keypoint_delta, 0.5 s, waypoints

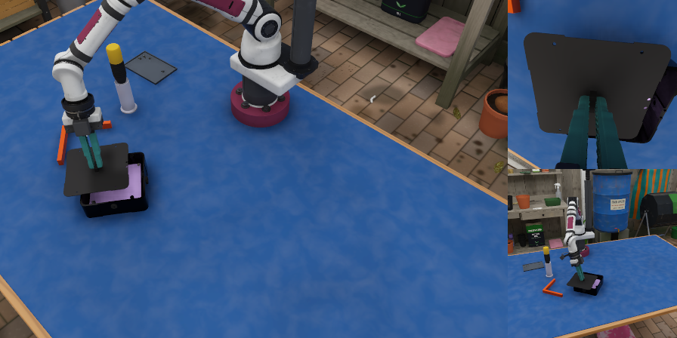R -387 880 760, 4 97 -26, 98 1 18, 7. Camera 961, 0 77 64, 100 0 0

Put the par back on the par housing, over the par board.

R517500492507501502493500499
